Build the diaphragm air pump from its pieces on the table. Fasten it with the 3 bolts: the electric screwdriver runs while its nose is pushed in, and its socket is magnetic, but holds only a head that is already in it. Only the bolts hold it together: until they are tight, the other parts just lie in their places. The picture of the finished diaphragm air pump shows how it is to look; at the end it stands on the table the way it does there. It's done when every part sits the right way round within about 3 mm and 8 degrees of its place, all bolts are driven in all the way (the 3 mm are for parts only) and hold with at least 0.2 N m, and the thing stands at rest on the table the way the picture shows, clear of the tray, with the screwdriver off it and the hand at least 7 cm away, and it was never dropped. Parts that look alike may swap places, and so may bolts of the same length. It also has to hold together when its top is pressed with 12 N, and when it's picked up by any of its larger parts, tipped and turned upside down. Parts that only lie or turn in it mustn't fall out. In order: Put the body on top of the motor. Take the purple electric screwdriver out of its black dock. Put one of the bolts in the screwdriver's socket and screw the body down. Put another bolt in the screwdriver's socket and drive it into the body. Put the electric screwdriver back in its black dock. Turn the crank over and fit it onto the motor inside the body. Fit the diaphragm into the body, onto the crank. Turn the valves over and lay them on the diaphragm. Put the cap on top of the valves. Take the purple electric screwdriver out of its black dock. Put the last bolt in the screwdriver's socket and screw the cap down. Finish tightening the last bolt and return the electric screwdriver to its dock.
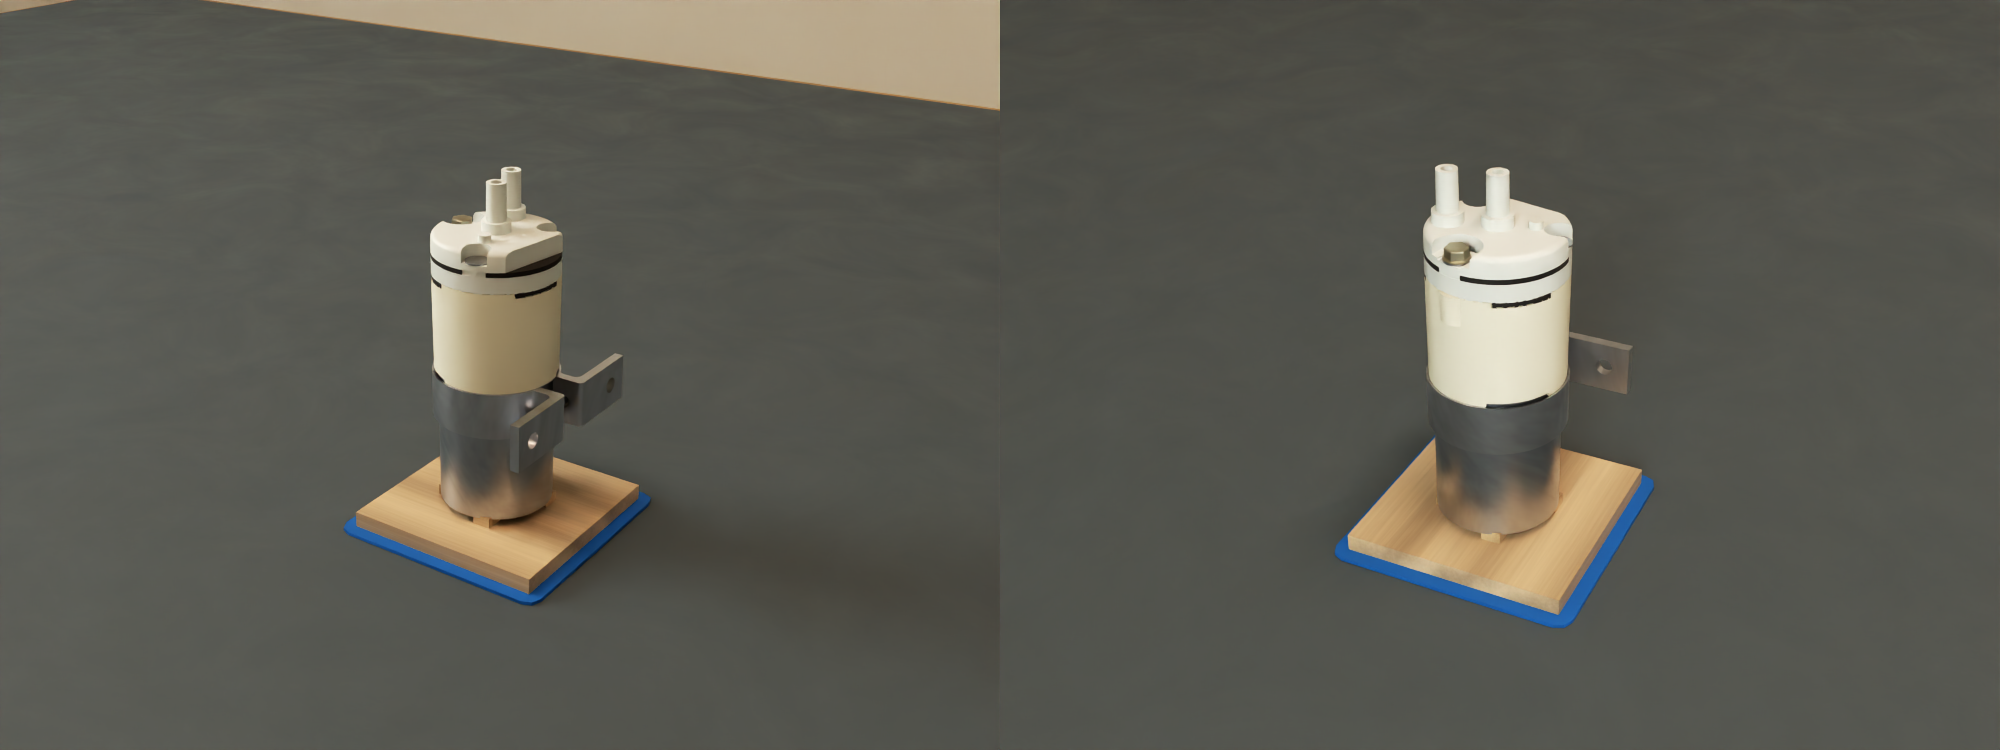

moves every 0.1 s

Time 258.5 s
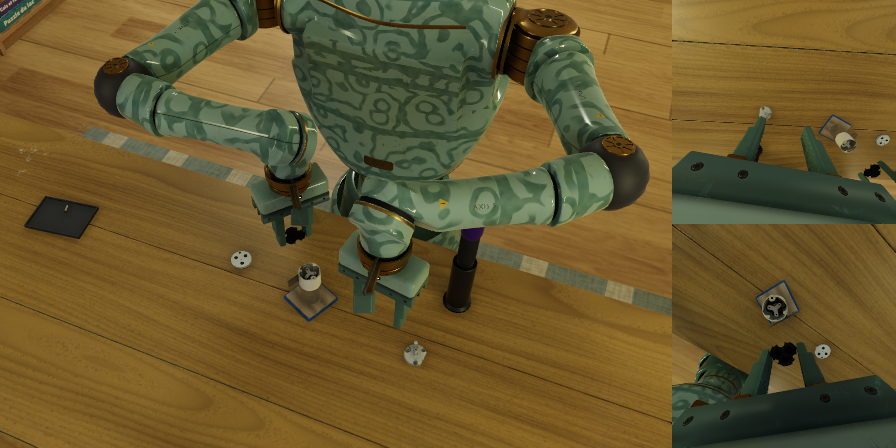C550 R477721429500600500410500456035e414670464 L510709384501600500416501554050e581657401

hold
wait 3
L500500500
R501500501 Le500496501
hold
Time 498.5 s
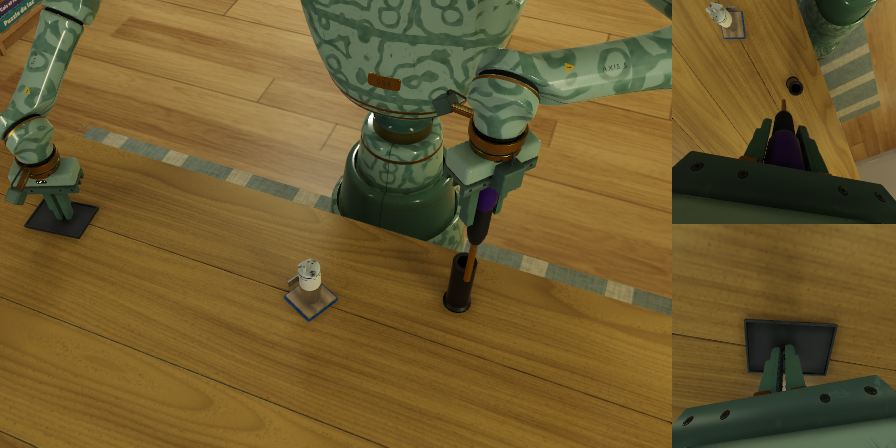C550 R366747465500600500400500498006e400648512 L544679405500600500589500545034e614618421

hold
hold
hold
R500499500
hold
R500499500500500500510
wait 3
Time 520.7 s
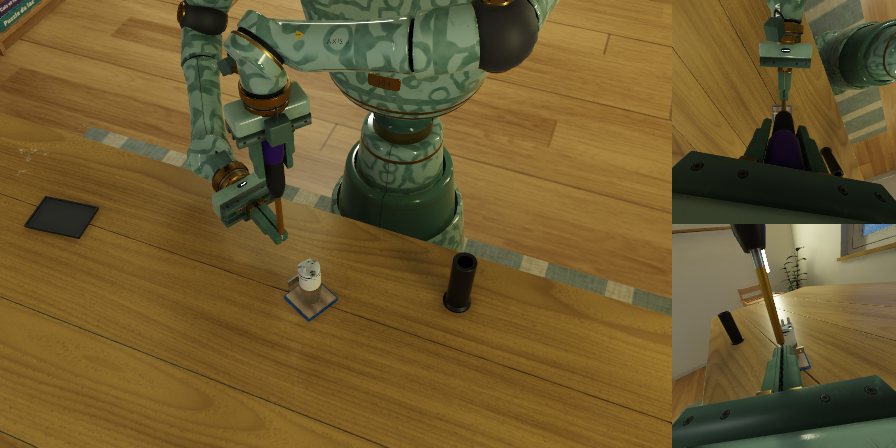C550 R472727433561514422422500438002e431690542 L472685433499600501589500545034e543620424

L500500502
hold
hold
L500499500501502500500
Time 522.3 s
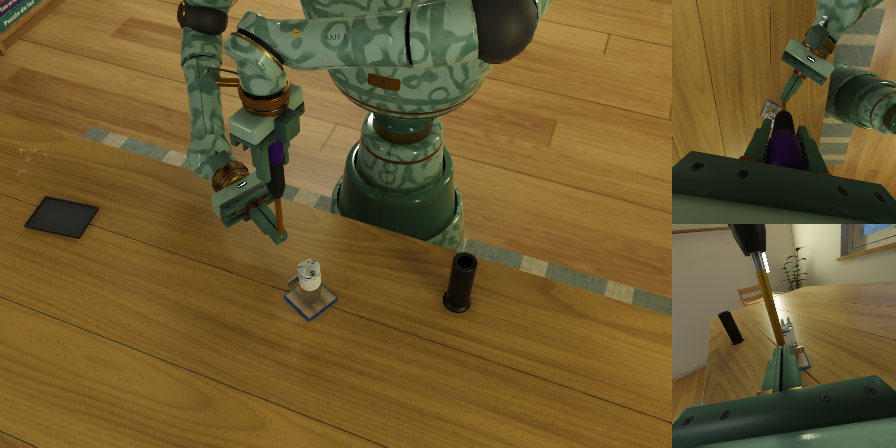C550 R472727433561514422422500438002e431690542 L471685433499600501552500585034e543617424

L501500501500499500500
L500499501500531500500
L500499501500532500500
L501500500500515500500
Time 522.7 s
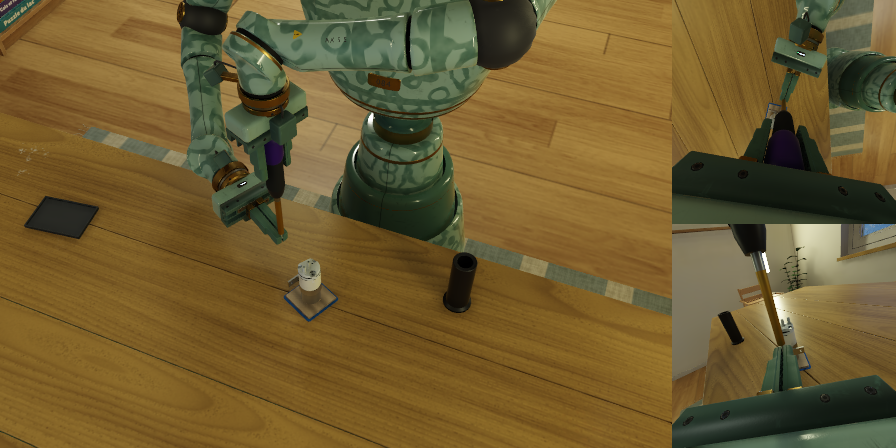C550 R472727433561514422422500438001e431690542 L471685433499600501574500567034e543619424

L501500500
hold
Le501514499
hold
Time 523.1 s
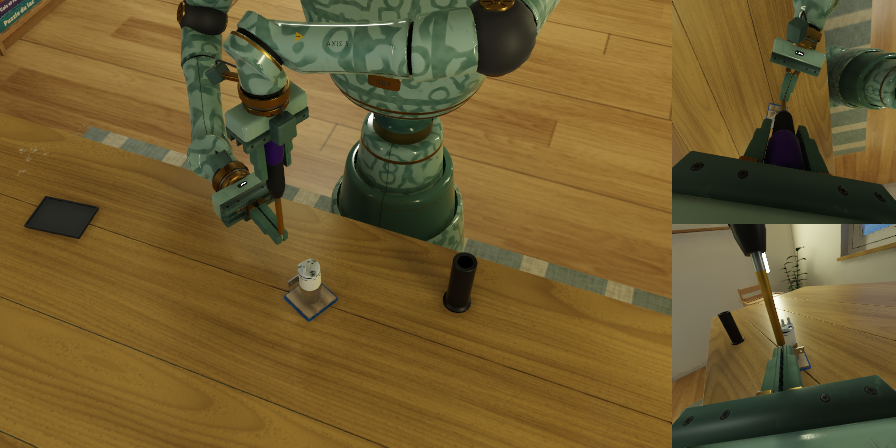C550 R472727433561514422422500438002e431690542 L471685433499600501575500567034e543621424

L501499500
L501498500
L500497501
L500497501
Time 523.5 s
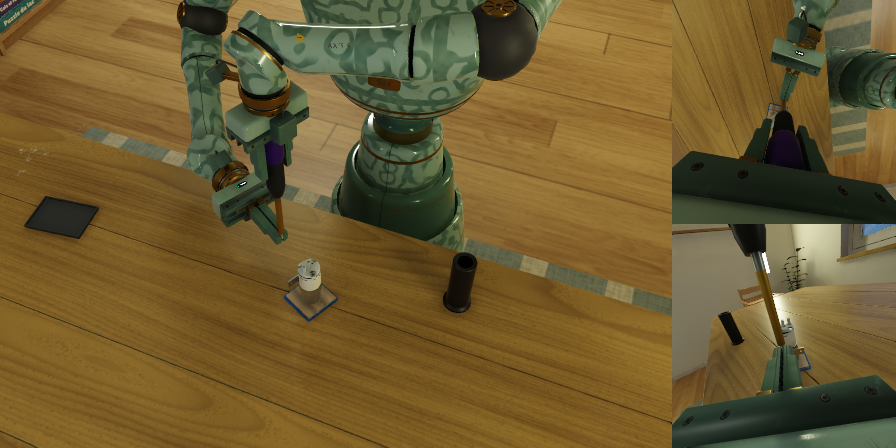C550 R472726433561514422422500438002e431690542 L471685433499600501575500567034e544622423

hold
hold
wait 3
R500501501500500500540
R500501501500500500540
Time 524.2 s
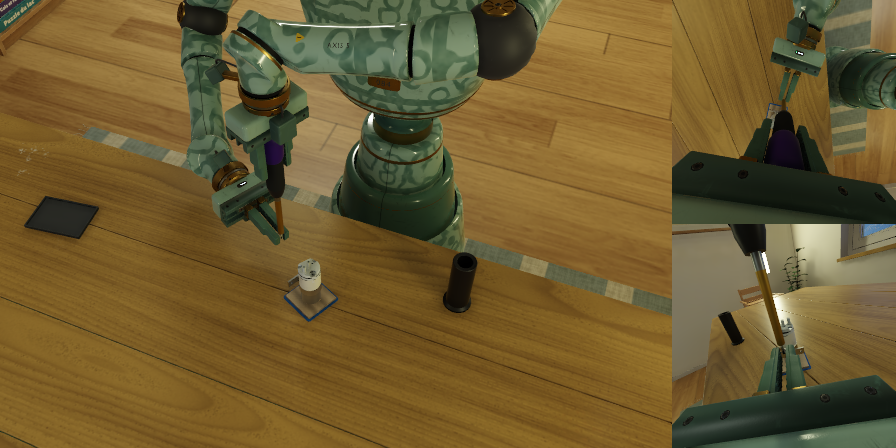C550 R472727433561514422422500438023e431690542 L472685433499600501575500567034e544622423

R501500500500500500521
R501499500
hold
hold
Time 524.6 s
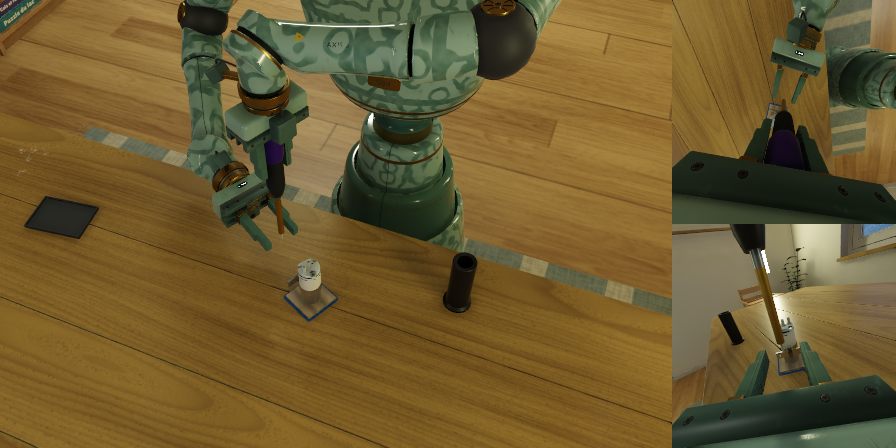C550 R472727433561514422422500438044e431690542 L471685433499600501575500567034e543622423

hold
hold
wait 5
L500497500
L501494498
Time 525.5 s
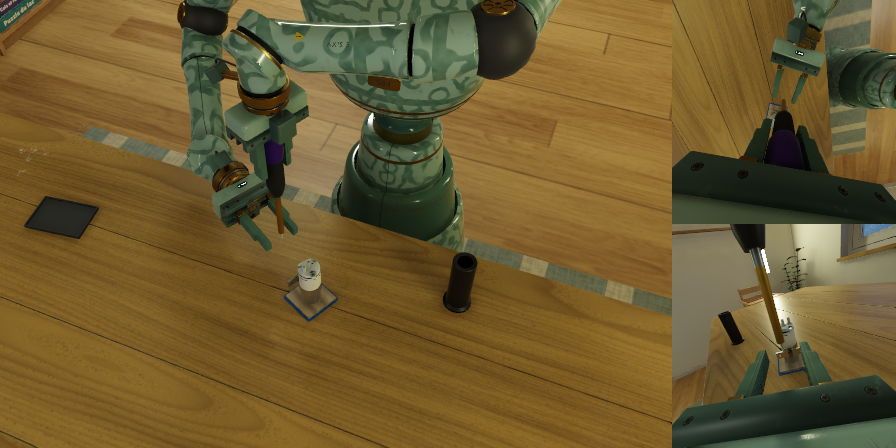C550 R472727433561514422422500438044e431690542 L471684433499600501575500567034e543622423

L503491496
L505489492
L509487488
L514485483
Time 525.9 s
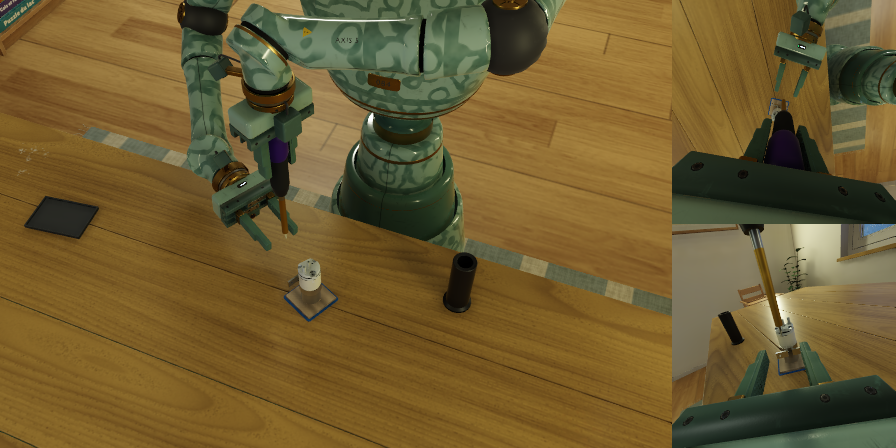C550 R472727433561514422422500438044e431690542 L474680429499600501575500567034e546620422

L517486479
L518491476
L517497477
L515503480
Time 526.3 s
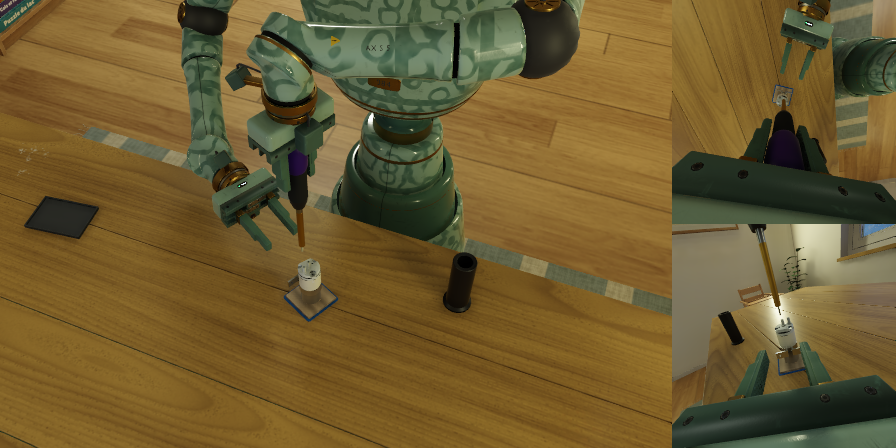C550 R472727433561514422422500438044e431690542 L482677419499600501575500567034e554618419

L512507484499500500500
L510507489
L506505493
L502504497
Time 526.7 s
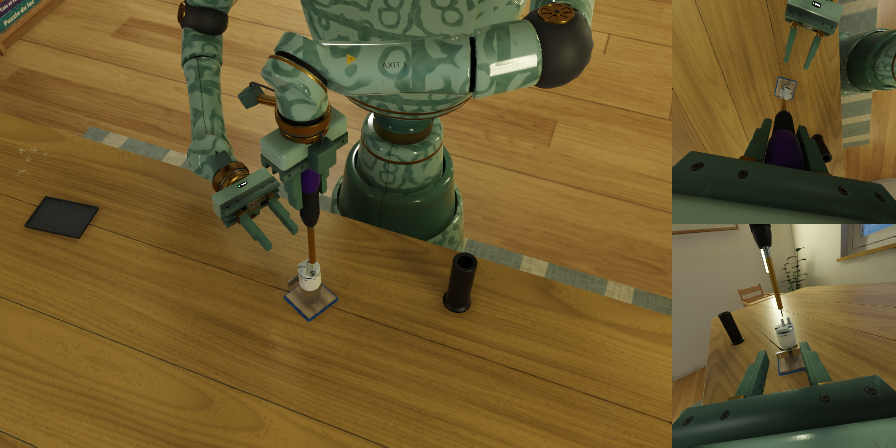C550 R472727433561514422422500438044e431690542 L485681414499600500575500567034e558621417

L500502499
hold
L500499501
hold
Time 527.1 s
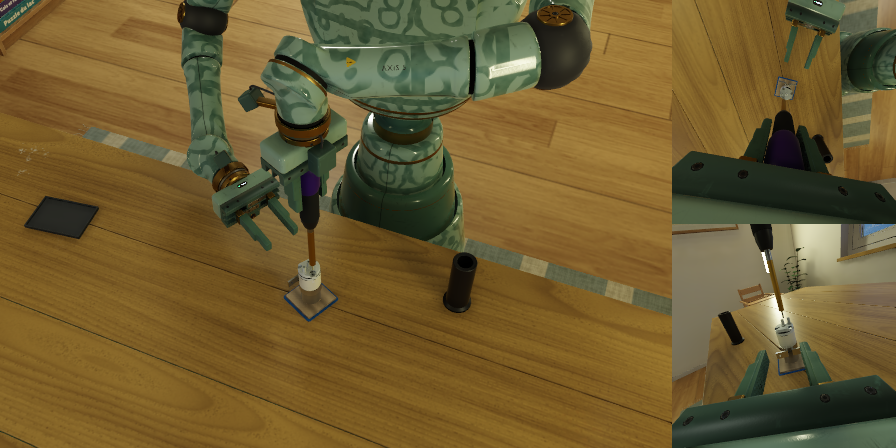C550 R472727433561514422422500438044e431690542 L485681414499600500575500567034e558621417

hold
hold
hold
hold
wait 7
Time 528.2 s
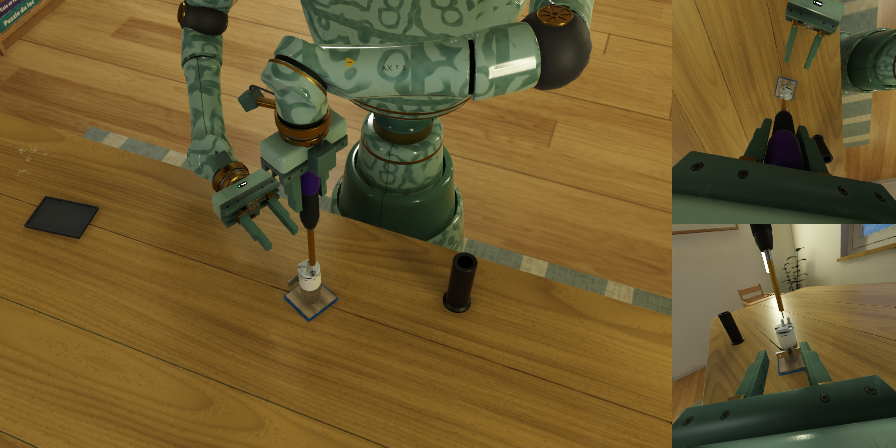C550 R472727433561514422422500438044e431690542 L485681414499600500575500567034e558621417

hold
hold
hold
hold
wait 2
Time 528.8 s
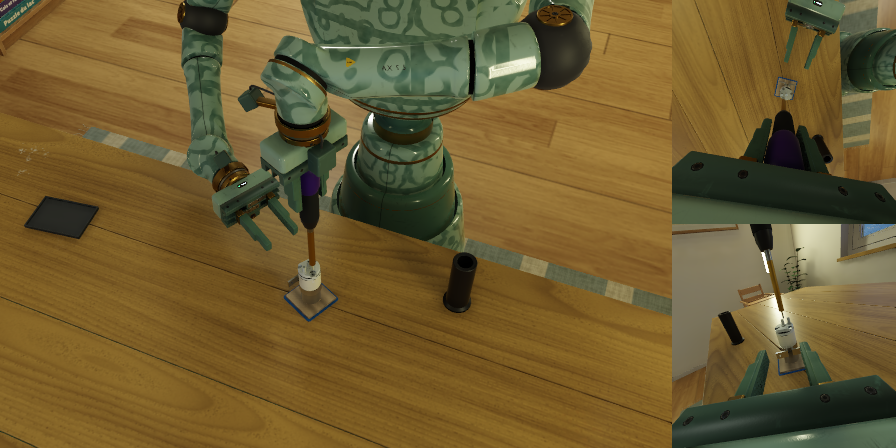C550 R472727433561514422422500438044e431690542 L485681414499600500575500567034e558621417

hold
hold
hold
hold
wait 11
